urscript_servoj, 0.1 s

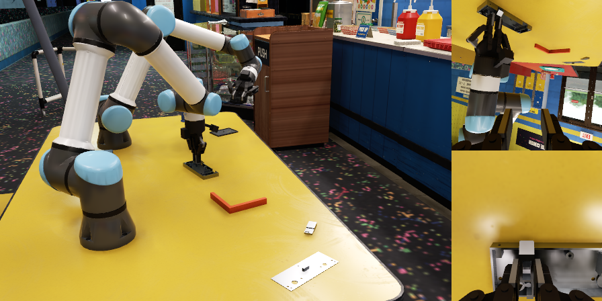R joints 42 23 111 134 90 23, 377 43 40, 0 0 -100, 33 -95 0, 14. L joints -10 30 81 47 42 28, 584 199 233, -45 -84 -30, 89 -43 -13, 30. Camera 168 -1567 618, 19 93 -32, 98 -21 -3
servoj([0.7285, 0.4000, 1.9427, 2.3367, 1.5701, 0.3954]) # right
rq_move(214) # right
servoj([-0.1824, 0.5170, 1.4157, 0.8179, 0.7289, 0.4929]) # left
rq_move(166) # left

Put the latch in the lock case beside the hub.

servoj([0.7285, 0.4058, 1.9454, 2.3458, 1.5700, 0.3954]) # right
rq_move(255) # right
